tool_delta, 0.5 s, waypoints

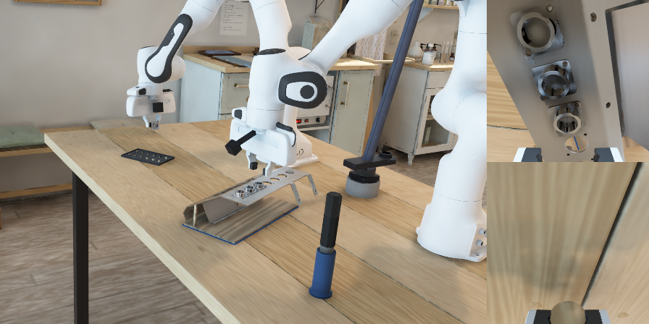R -299 555 2077, 11 98 -13, 73 1 69, 22. L 78 436 1300, 0 100 2, -66 -1 75, 37. Camera 595, 3 31 95, 100 -8 0

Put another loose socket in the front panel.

R423445464498491504478 L499498494495497489503
